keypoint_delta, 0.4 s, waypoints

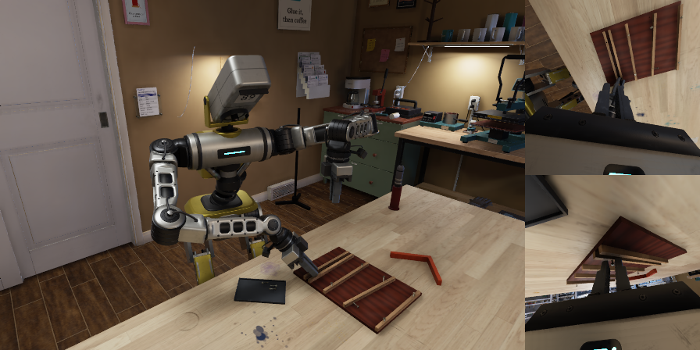R 161 642 839, 68 73 -7, 11 -1 99, 11. L 222 422 902, 0 100 0, 16 0 -99, 11. Base. Camera 679, 0 36 93, 100 0 0

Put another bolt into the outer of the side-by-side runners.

R500489500500501500500501500 B500500500
